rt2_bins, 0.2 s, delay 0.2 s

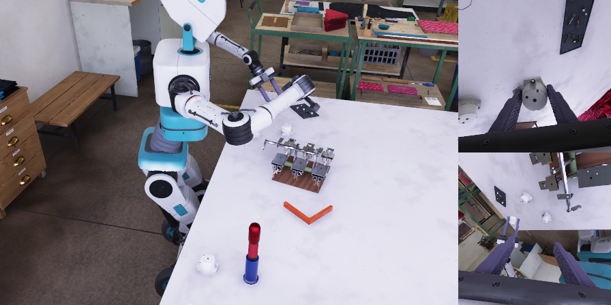R 433 -113 309, -9 77 -63, -78 -45 -44, 83. L 487 278 115, 53 -36 -77, 84 36 41, 52. Base. Camera 127 -1575 1041, 6 83 -55, 100 -5 2

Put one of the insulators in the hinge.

0 142 135 114 155 160 118 91 132 99 140 117 94 104 170 128 128 128
